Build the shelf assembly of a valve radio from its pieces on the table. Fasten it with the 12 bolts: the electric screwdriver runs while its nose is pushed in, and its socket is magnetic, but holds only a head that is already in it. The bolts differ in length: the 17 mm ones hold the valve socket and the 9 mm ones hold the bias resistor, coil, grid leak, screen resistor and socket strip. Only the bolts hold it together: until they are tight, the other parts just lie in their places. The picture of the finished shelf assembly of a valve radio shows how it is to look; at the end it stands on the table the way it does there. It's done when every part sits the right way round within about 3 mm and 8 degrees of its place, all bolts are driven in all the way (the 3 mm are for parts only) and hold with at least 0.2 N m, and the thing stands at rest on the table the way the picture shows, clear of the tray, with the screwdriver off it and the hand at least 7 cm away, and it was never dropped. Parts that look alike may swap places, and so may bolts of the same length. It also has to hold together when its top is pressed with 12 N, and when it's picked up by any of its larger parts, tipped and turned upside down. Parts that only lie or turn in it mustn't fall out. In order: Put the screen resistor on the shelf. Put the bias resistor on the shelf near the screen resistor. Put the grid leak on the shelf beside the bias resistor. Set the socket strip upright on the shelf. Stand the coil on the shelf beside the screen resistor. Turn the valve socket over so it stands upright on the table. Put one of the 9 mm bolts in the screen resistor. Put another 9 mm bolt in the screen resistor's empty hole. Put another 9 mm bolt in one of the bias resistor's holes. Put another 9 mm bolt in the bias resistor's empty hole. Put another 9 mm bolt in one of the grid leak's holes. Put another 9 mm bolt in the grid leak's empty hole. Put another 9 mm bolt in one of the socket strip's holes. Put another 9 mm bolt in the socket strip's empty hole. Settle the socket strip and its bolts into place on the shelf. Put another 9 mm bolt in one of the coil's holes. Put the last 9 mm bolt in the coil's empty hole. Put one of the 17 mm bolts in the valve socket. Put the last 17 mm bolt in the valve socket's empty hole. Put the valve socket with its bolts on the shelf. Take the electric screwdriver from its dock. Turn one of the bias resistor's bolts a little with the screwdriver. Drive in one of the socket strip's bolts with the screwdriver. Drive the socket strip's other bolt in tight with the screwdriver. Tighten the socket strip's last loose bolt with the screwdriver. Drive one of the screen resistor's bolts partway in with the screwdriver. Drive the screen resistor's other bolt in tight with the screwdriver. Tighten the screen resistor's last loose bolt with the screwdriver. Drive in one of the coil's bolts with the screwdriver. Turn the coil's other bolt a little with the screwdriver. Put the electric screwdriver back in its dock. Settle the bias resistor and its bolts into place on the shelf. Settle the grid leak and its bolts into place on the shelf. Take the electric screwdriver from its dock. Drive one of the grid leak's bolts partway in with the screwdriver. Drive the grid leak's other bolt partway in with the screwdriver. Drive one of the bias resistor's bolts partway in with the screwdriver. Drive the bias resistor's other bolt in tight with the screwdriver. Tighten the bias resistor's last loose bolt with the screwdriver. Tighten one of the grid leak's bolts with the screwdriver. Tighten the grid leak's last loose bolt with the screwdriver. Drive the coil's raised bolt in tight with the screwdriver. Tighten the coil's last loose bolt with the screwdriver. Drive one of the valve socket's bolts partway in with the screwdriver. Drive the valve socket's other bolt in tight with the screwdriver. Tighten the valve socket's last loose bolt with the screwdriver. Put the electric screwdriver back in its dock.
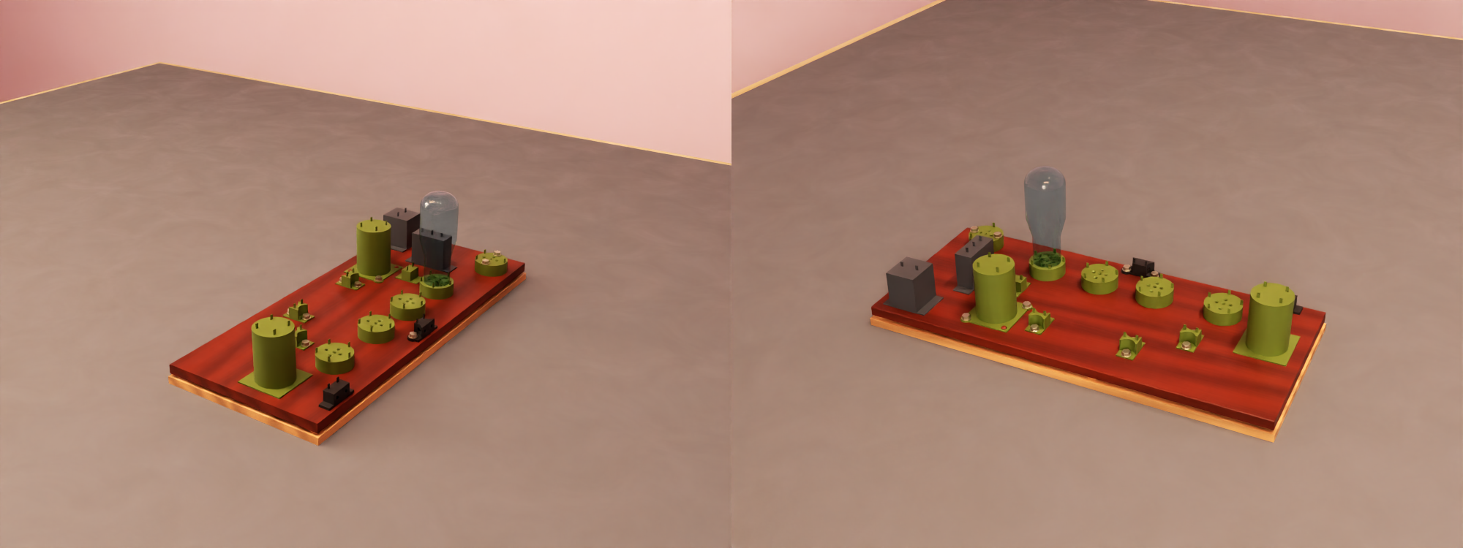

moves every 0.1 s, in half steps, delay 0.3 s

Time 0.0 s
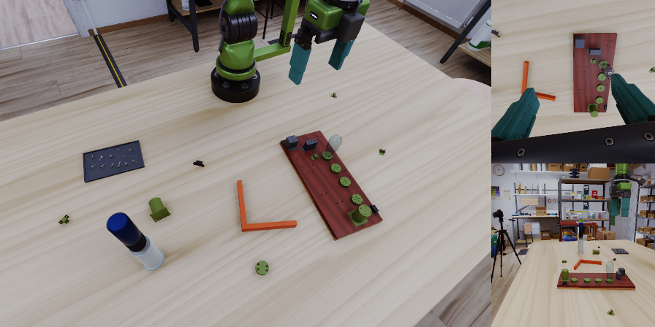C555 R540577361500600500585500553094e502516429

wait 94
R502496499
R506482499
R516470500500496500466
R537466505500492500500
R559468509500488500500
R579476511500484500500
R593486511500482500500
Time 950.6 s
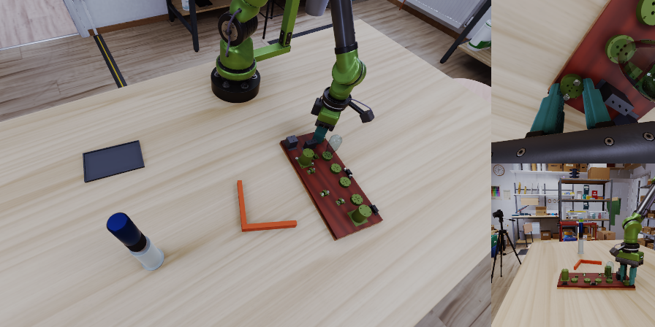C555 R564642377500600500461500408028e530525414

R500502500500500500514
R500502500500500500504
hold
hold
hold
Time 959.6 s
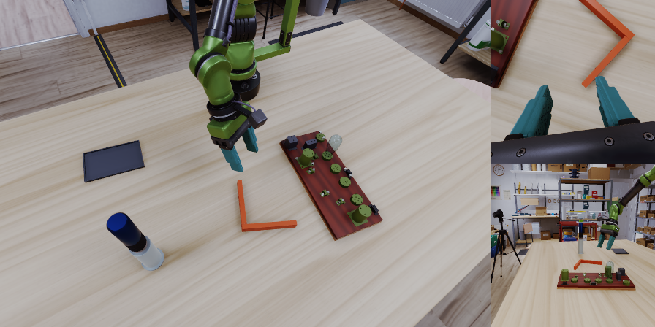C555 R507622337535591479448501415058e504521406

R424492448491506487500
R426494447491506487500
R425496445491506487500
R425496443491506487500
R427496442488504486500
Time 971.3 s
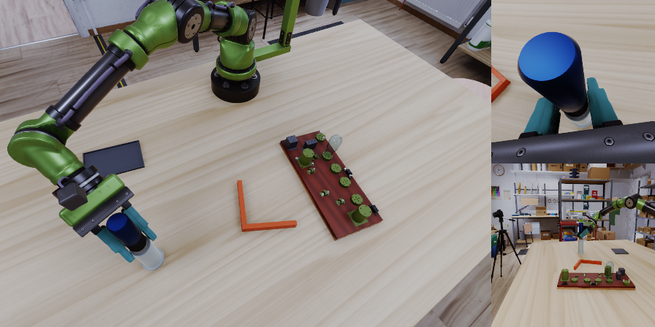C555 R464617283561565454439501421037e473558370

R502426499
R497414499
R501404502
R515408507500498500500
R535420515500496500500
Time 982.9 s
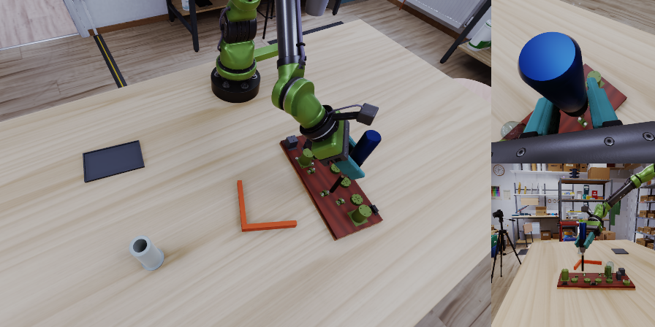C555 R568608327574565483476501403037e512525399

R500508500
hold
hold
R497500499
R497502499
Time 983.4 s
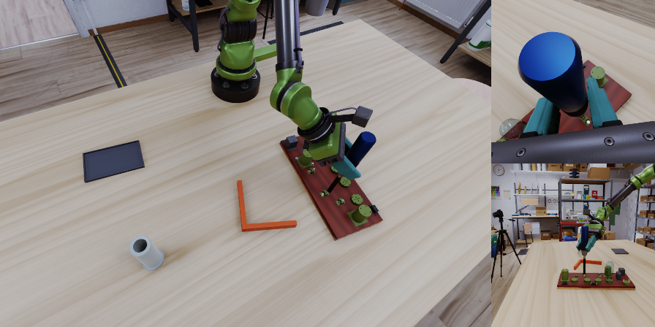C555 R568612329574564483476501403037e512526398

R500502500
hold
hold
hold
R498500501
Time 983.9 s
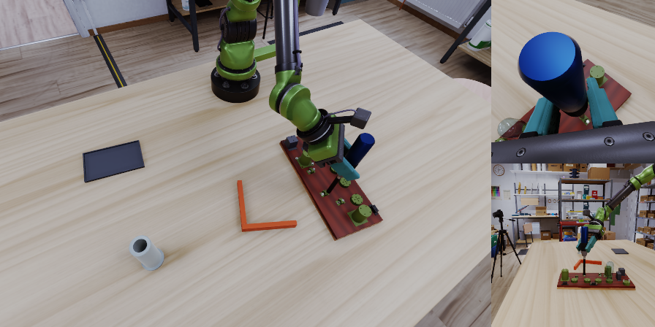C555 R567612329574564483476501403037e512526398

hold
hold
R499500498
R497500499
R497500499498500501500
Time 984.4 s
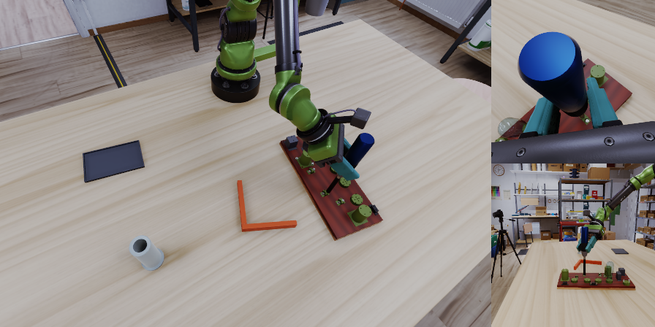C555 R567612329574564483476501403037e512526398

R497502499
hold
hold
hold
hold
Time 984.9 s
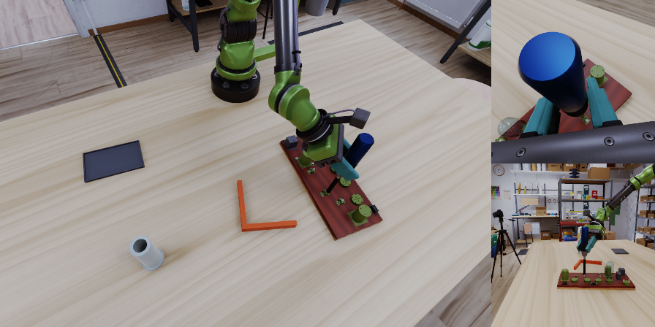C555 R567612329575564483476501403037e512526398

R500504500
R500506500
hold
R499504498
hold
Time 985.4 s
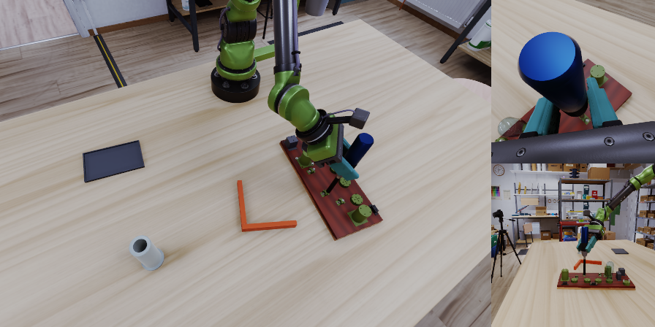C555 R567612329575564483476501403037e512526398

hold
hold
hold
hold
R499500498
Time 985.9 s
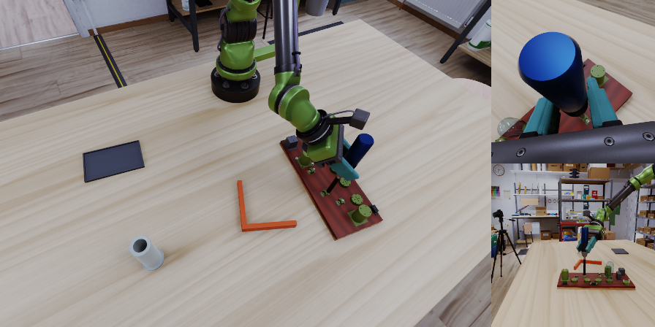C555 R567613329575564483476502403037e512526398

R497498499
hold
hold
R499500498
hold
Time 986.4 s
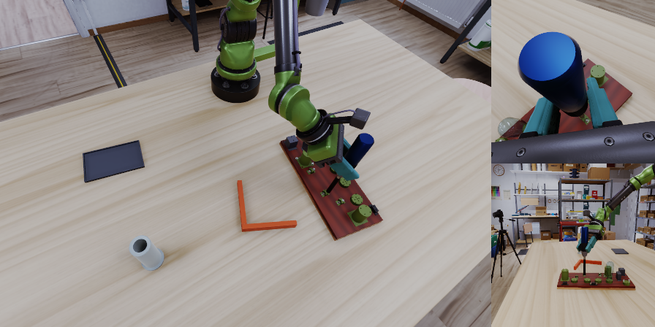C555 R567612329575564483476501403037e512526398

hold
R500502500
R500504500
R500506500
hold
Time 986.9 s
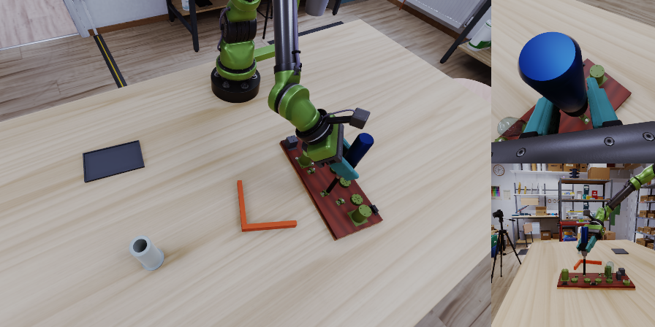C555 R567612329574564483476501403037e512526398

hold
hold
hold
hold
hold
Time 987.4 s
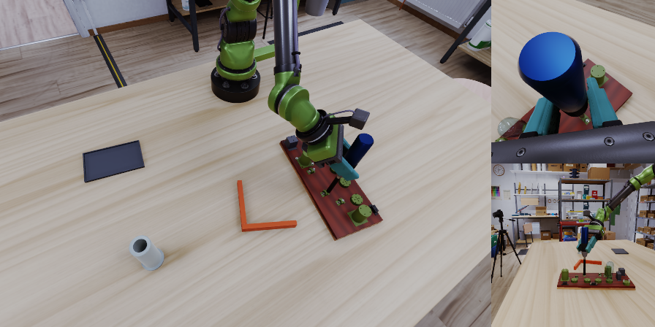C555 R567613329575564483476502403037e512526398

R499496498
R500486500
R500480500
R503476501
R502478492
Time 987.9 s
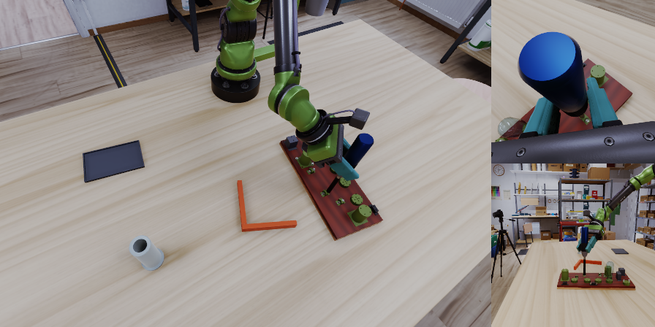C555 R567612329575564483476501403037e512526398

R506482481
R505490484
R501496493
hold
hold
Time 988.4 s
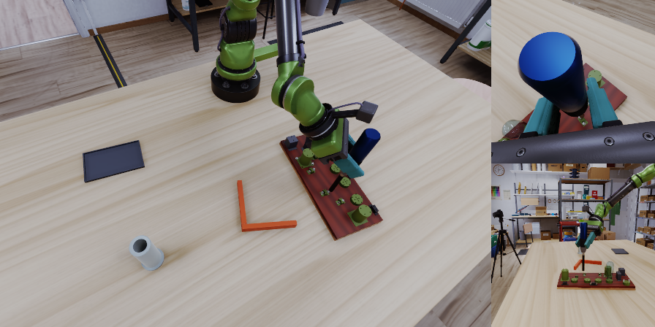C555 R568608327574565482476501403037e512525399

hold
hold
hold
hold
hold
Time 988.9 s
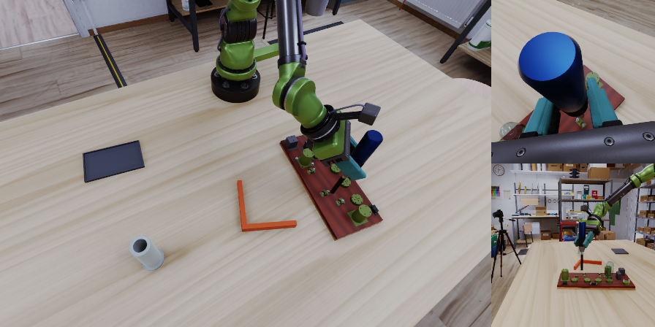C555 R568607326574565482476501403037e512525399

hold
hold
hold
hold
hold
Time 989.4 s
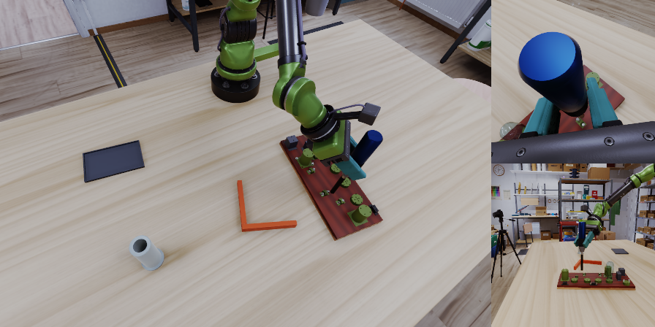C555 R568607326574565482476501403037e512525399

hold
hold
hold
hold
hold
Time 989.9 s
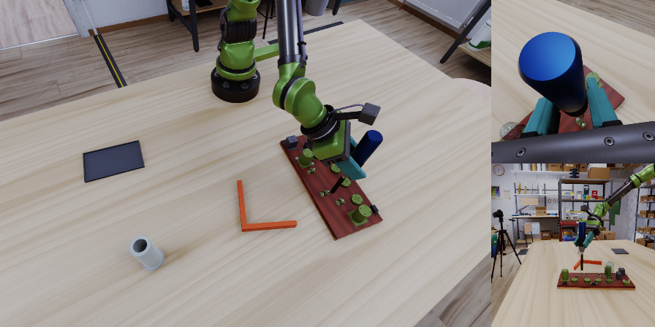C555 R568607326574565482476501403037e512525399

hold
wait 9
R505502509
R507508517
R509512520
R509512520
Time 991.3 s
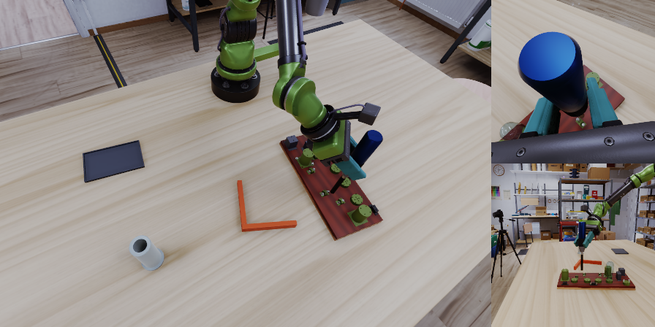C555 R568607326574565482476501403037e512525399

R508512514
R503512505
R499512503
R498510501
R499508498
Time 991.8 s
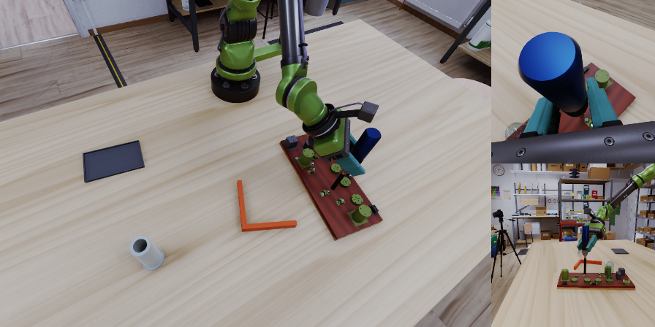C555 R570611331574565482476500403037e513525400

R498504496
R496500497
hold
R496500497
R496498497
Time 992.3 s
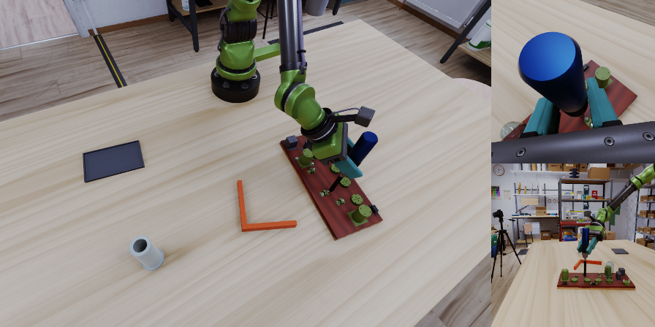C555 R570613331574565482476501403037e513526399

hold
R497498499
hold
hold
R501496502
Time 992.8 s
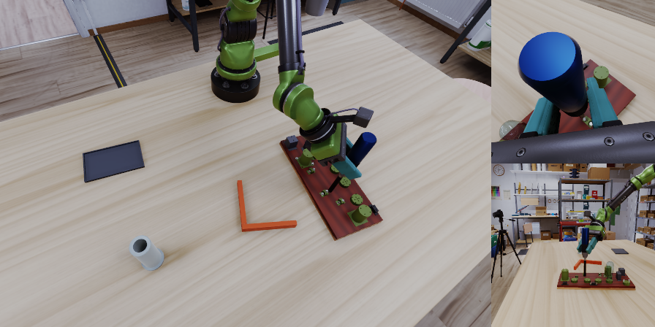C555 R569613330574565482476501403037e513526398

R501492502
R501486502
R500480500
R498478492
R496478484
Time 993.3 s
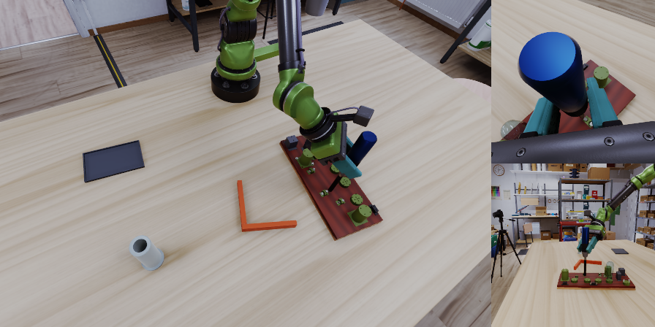C555 R569612330574565482476501403037e513525399

R494484481
R495490482
R496494489
hold
hold
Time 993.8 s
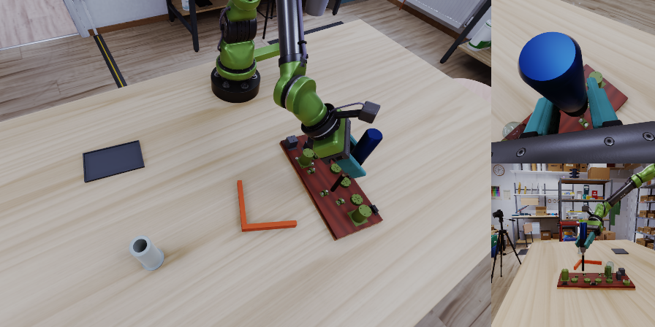C555 R568608327574565482476501403037e512525400

R500500500
hold
hold
hold
hold
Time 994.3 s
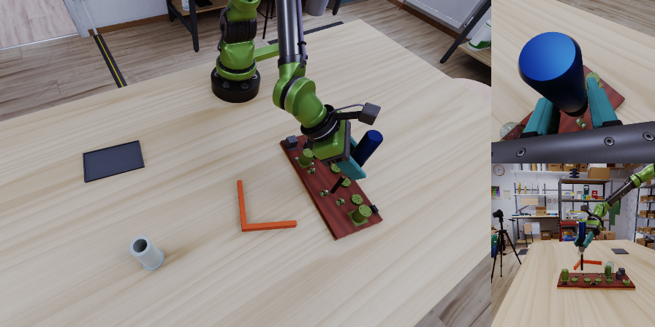C555 R568607326574565482476501403037e512525399

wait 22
R499500503
R498504508
R498508513
R497512515
R498514513
R498514505
R499510503
